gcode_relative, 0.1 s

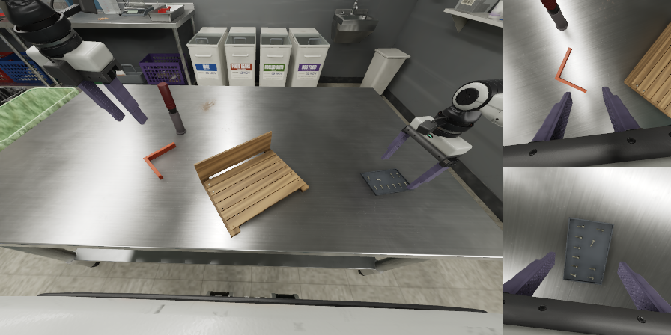R 508 -479 69, 0 -1 -100, 98 18 0, 116. L 514 329 255, 20 -4 -98, -17 -98 1, 56. Base. Head 2 51. Camera 146 2 509, 63 2 -78, 3 -100 0

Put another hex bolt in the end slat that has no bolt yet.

T1 G91 G1 X0.0 Y-0.2 Z2.6
